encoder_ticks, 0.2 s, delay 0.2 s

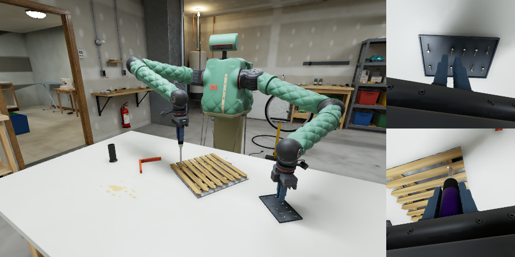R joints 103 23 -113 100 -81 71 -72, 754 28 188, 0 0 -100, -56 -83 0, 30. L joints 62 62 -72 86 -103 82 142, 806 540 41, 0 0 -100, 88 48 -1, 11. Torso joints 671. Base. Camera 1536 539 539, -83 -46 -31, -48 88 0
3221,2306,766,3188,1122,2852,1230,30,2755,2750,1224,3032,881,2976,3668,11,671,0,0,2048

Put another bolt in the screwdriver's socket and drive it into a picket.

3221,2306,766,3188,1123,2853,1229,19,2752,2746,1221,3028,872,2974,3675,11,672,0,0,2048
